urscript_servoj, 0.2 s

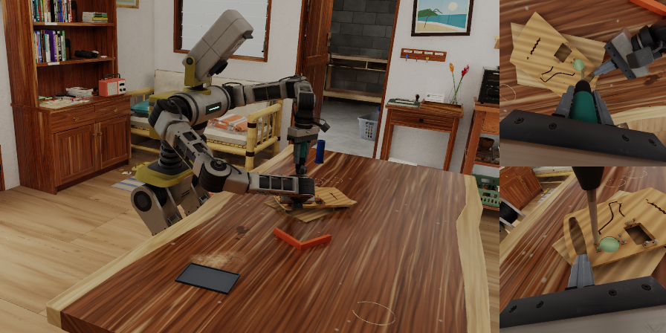R joints 62 24 -73 65 -59 79 -91, 444 -15 46, -41 70 -58, 86 51 0, 0. L joints 104 19 -96 90 -77 88 44, 449 36 194, 1 0 -100, -43 -90 0, 32. Torso joints 345. Base. Camera 888 -1469 669, -37 88 -31, 91 41 6
servoj([1.0759, 0.4219, -1.2828, 1.1368, -1.0327, 1.3767, -1.5930]) # right
rq_move(255) # right
servoj([1.8139, 0.3315, -1.6841, 1.5631, -1.3459, 1.5382, 0.7755]) # left
rq_move(181) # left
set_torso([0.345])
set_base([0.000, 0.000, 0.0000])

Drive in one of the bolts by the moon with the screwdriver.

servoj([1.0754, 0.4212, -1.2838, 1.1358, -1.0347, 1.3755, -1.5932]) # right
servoj([1.8111, 0.3314, -1.6862, 1.5662, -1.3477, 1.5363, 0.7790]) # left
rq_move(255) # left
